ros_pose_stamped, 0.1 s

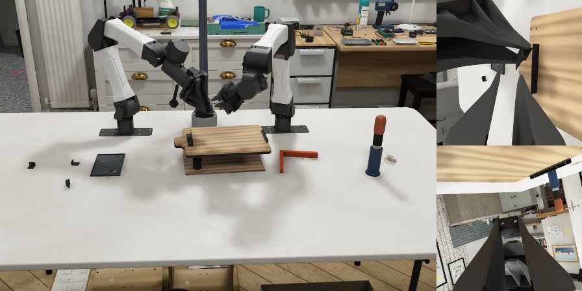R 269 -3 177, 46 74 -50, -83 55 5, 20. L 297 31 213, -29 -78 -55, 14 53 -83, 19. Camera 1876 -40 835, -90 5 -44, 5 100 0
right_pose: {position: {x: 0.2691, y: -0.0029, z: 0.1771}, orientation: {x: -0.398, y: 0.768, z: 0.255, w: 0.432}}
right_gripper: {position: 0.0197}
left_pose: {position: {x: 0.2966, y: 0.0308, z: 0.2126}, orientation: {x: -0.133, y: -0.871, z: 0.464, w: 0.094}}
left_gripper: {position: 0.0193}

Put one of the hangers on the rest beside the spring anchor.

right_pose: {position: {x: 0.2692, y: -0.0030, z: 0.1771}, orientation: {x: -0.398, y: 0.768, z: 0.254, w: 0.432}}
right_gripper: {position: 0.0176}
left_pose: {position: {x: 0.2908, y: 0.0386, z: 0.2086}, orientation: {x: -0.171, y: -0.861, z: 0.473, w: 0.078}}
left_gripper: {position: 0.0211}
